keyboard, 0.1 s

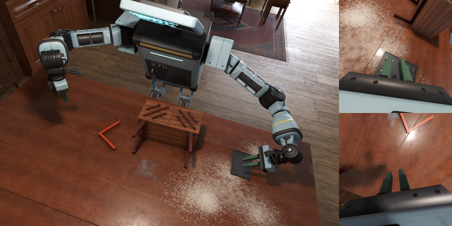R -406 783 791, 0 100 0, 51 1 -86, 18. L 454 946 603, -73 67 16, 10 -13 99, 20. Base. Camera 1019, 7 73 69, 100 -9 0

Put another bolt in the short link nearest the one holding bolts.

L> d6 f8 s2 k1 e1 j1
